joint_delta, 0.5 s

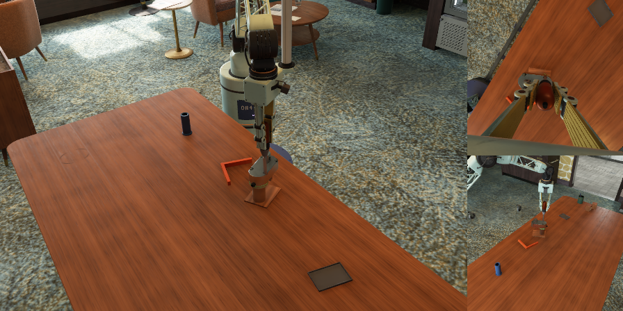R joints -2 42 68 0 70 -57, 957 24 280, 0 -1 -100, 85 -53 0, 36. Torso joints 21. Base. Camera 2319 -60 1161, -82 -2 -57, 2 100 -6

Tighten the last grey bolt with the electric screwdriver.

R501495492500512500464
